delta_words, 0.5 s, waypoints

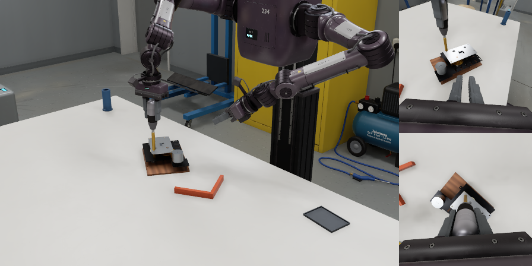R -169 650 1644, -1 100 -1, -85 0 53, 34. L 58 664 1636, -75 56 35, 41 -1 91, 12. Base. Camera 842, 0 40 92, 100 1 0

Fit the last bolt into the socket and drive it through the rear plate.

R down 2 near 1 tipaway 0 close 34 L right 0 B500500500
